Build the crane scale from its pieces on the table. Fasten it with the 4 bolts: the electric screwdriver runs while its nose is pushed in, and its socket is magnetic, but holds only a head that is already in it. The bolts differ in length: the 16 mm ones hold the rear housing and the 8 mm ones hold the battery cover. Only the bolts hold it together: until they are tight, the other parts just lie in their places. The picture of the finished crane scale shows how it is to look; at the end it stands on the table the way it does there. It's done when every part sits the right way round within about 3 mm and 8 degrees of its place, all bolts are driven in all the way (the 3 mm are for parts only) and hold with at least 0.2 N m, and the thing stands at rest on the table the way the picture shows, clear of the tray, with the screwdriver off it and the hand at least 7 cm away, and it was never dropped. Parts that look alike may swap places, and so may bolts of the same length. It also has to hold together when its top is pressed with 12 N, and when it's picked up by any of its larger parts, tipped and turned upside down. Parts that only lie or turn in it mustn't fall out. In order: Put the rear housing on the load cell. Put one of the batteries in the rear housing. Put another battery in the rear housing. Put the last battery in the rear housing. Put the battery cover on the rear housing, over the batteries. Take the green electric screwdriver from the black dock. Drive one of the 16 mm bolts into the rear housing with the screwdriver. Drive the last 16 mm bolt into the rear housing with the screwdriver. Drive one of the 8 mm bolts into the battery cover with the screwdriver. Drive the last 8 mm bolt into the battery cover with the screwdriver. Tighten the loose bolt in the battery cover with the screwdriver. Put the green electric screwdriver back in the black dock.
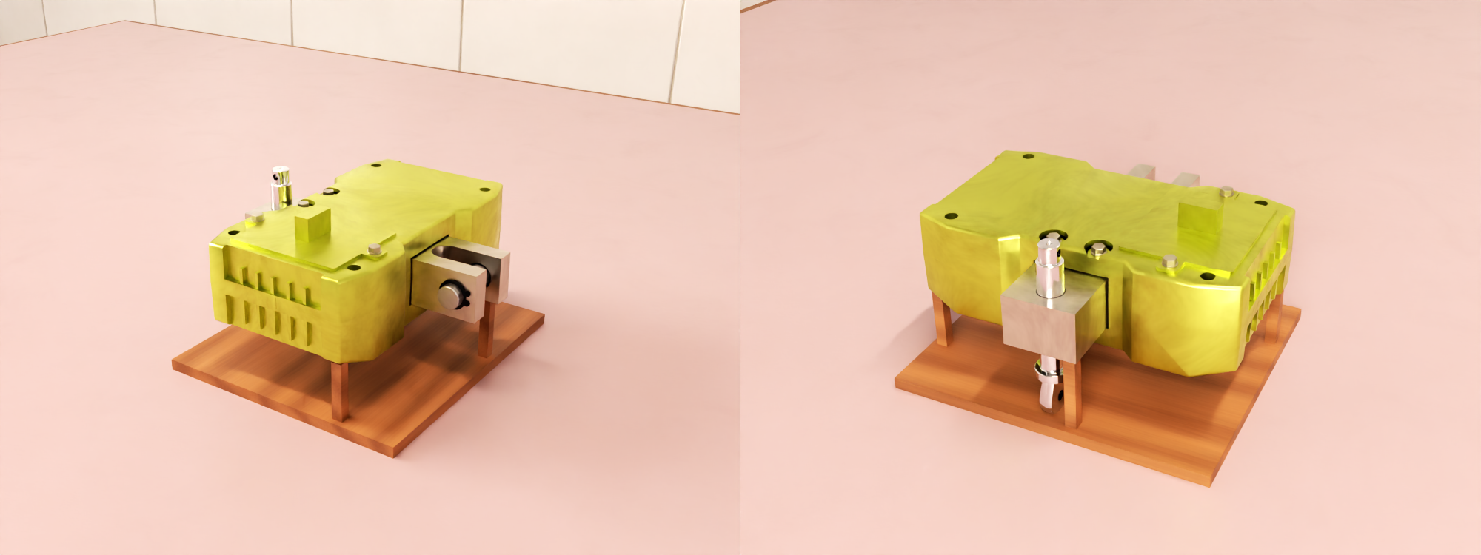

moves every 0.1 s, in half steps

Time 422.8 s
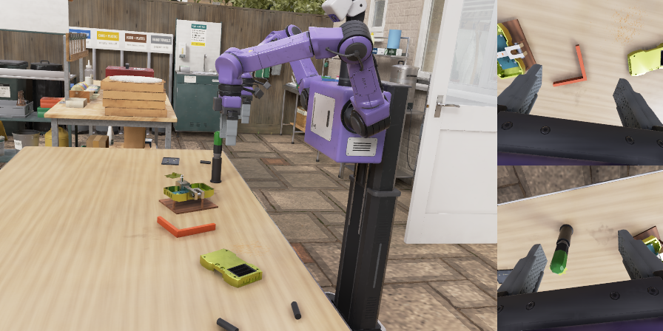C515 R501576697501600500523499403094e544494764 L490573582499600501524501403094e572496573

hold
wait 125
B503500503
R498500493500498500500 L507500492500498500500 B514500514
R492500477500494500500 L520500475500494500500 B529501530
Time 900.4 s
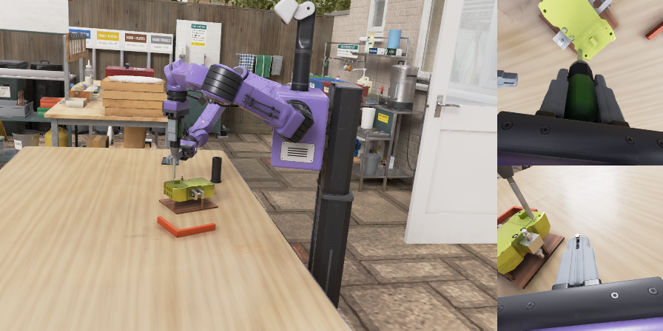C515 R433614674462528412408500540002e493541770 L444586635499600502470502405032e486530561

hold
hold
hold
hold
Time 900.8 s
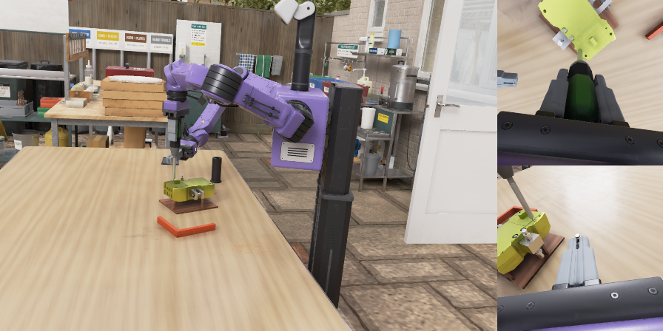C515 R433614674462528412408500540002e493541770 L444586635499600502470502405032e486530561

hold
hold
hold
hold
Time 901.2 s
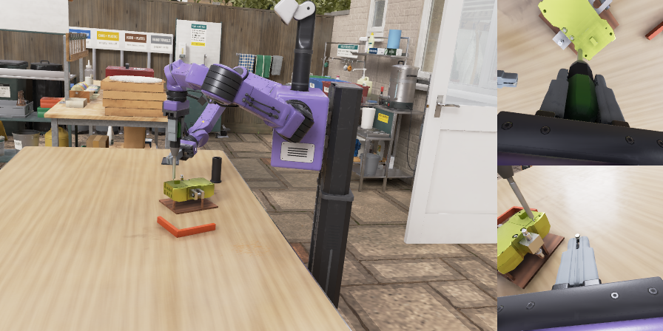C515 R433614674462528412408500540002e493541770 L444586635499600502470502405032e486530561

hold
hold
hold
hold
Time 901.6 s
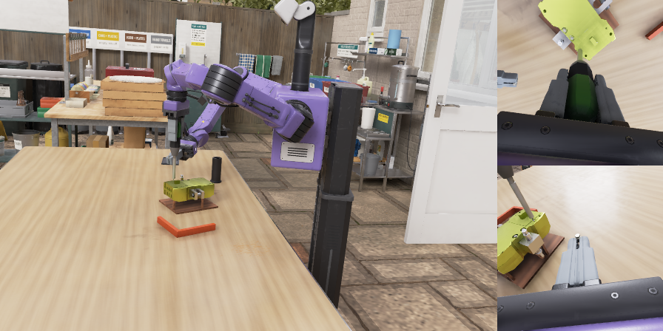C515 R433614674462528412408500540002e493541770 L444586635499600502470502405032e486530561

hold
hold
hold
hold
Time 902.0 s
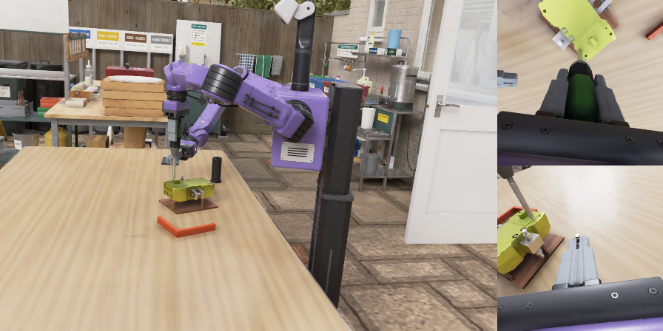C515 R433614674462528412408500540002e493541770 L444586635499600502470502405032e486530561

hold
hold
hold
hold
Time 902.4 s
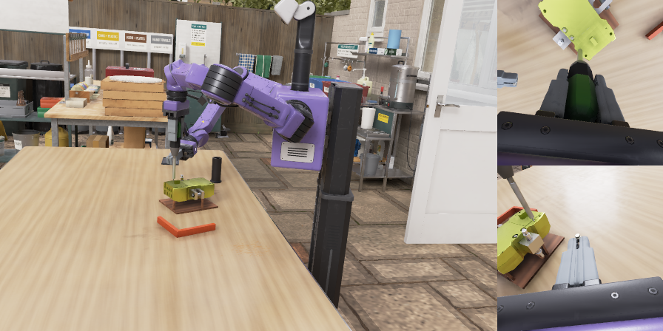C515 R433614674462528412408500540002e493541770 L444586635499600502470502405032e486530561

hold
hold
hold
hold
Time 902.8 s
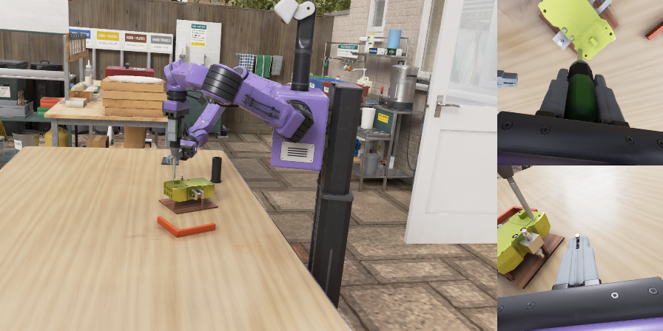C515 R433614674462528412408500540002e493541770 L444586635499600502470502405032e486530561

hold
hold
hold
hold
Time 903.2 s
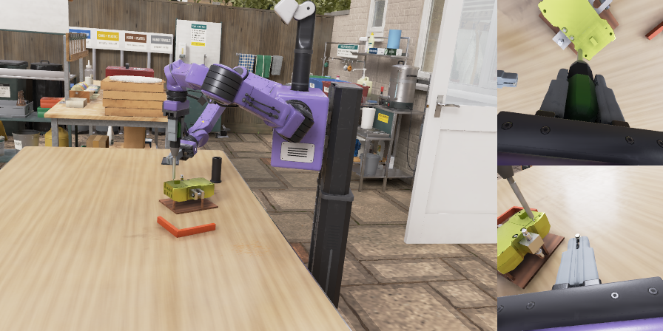C515 R433614674462528412408500540002e493541770 L444586635499600502470502405032e486530561

hold
hold
hold
hold
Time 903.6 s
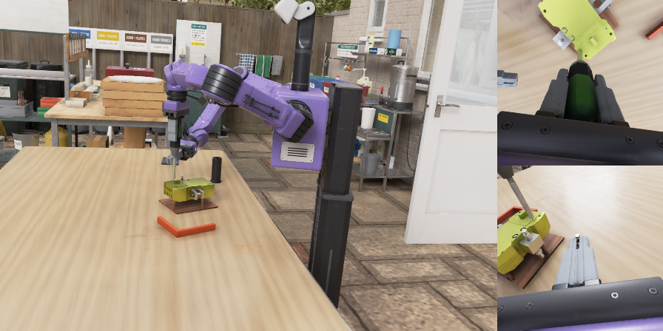C515 R433614674462528412408500540002e493541770 L444586635499600502470502405032e486530561

hold
hold
hold
hold
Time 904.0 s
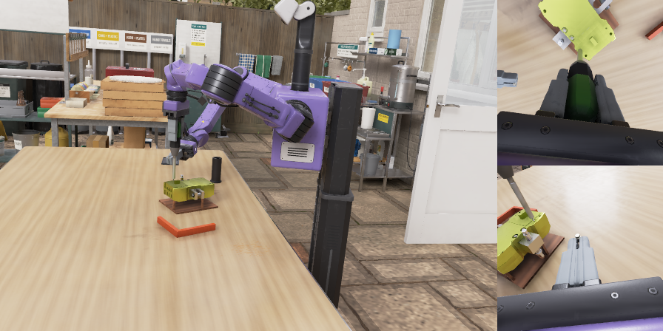C515 R433614674462528412408500540002e493541770 L444586635499600502470502405032e486530561

hold
hold
hold
hold
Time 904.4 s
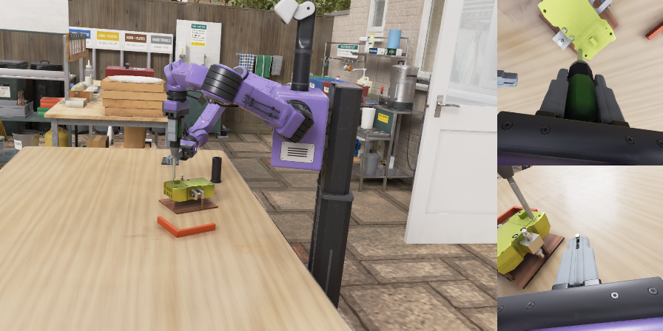C515 R433614674462528412408500540002e493541770 L444586635499600502470502405032e486530561

hold
hold
hold
hold
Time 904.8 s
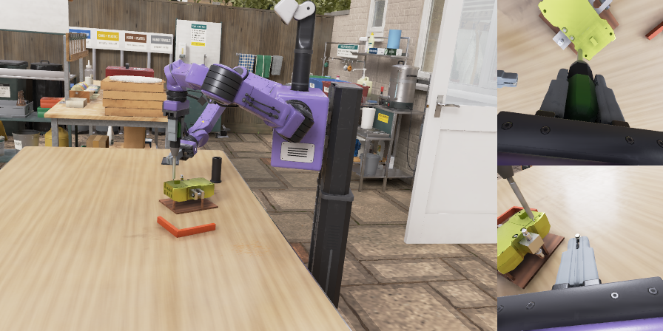C515 R433614674462528412408500540002e493541770 L444586635499600502470502405032e486530561

hold
hold
hold
hold
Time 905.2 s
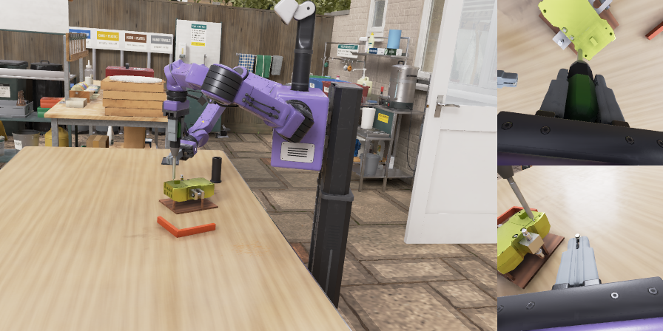C515 R433614674462528412408500540002e493541770 L444586635499600502470502405032e486530561

hold
hold
hold
hold
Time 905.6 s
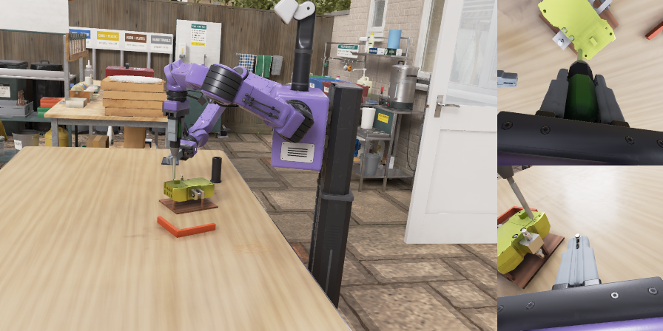C515 R433614674462528412408500540002e493541770 L444586635499600502470502405032e486530561

hold
hold
hold
hold
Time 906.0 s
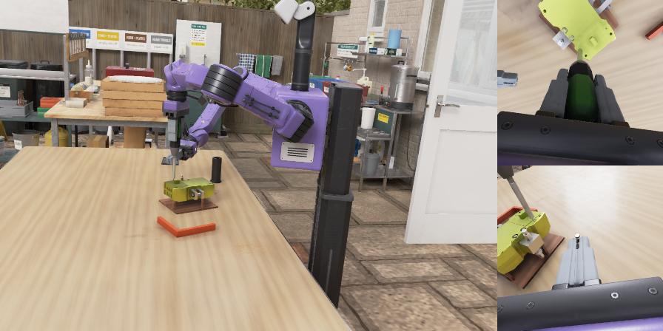C515 R433614674462528412408500540002e493541770 L444586635499600502470502405032e486530561

hold
hold
hold
hold
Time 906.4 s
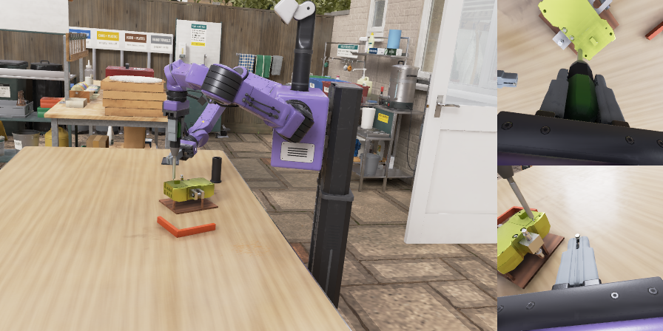C515 R433614674462528412408500540002e493541770 L444586635499600502470502405032e486530561

hold
hold
hold
hold
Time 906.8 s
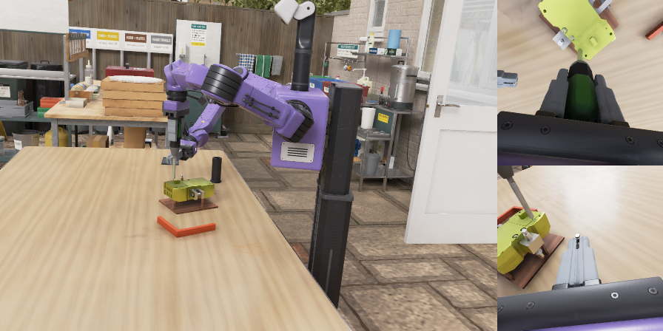C515 R433614674462528412408500540002e493541770 L444586635499600502470502405032e486530561

hold
hold
hold
hold
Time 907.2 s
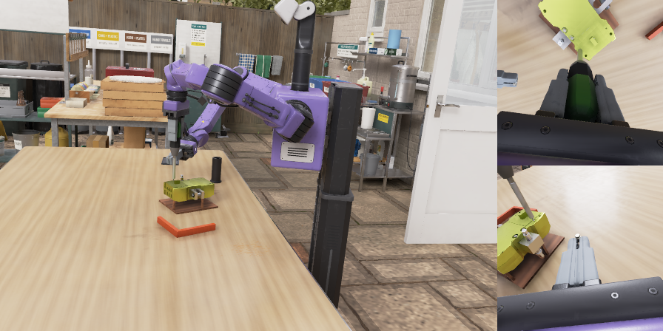C515 R433614674462528412408500540002e493541770 L444586635499600502470502405032e486530561

hold
hold
hold
hold
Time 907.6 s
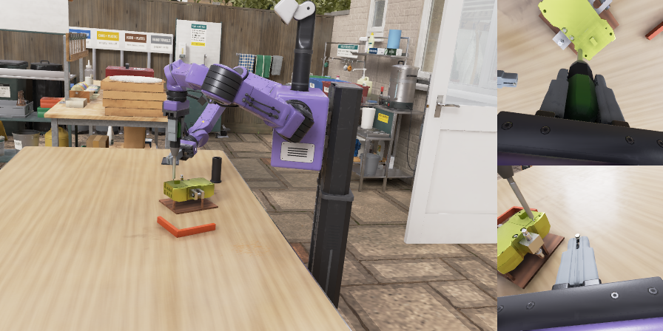C515 R433614674462528412408500540002e493541770 L444586635499600502470502405032e486530561

hold
hold
hold
hold
